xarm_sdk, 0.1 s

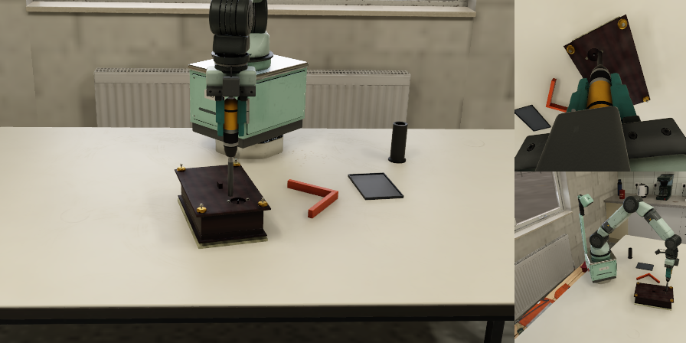R 343 -424 238, 1 -1 -100, -72 -70 0, 30. Camera 1315 -1418 710, -62 69 -38, 74 68 2
arm.set_servo_cartesian([342.7, -423.8, 238.2, -180.0, -0.6, -45.7])
arm.set_gripper_position(269)

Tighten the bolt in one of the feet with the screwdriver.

arm.set_servo_cartesian([371.2, -413.2, 262.4, -179.8, -0.3, -45.7])
arm.set_gripper_position(0)
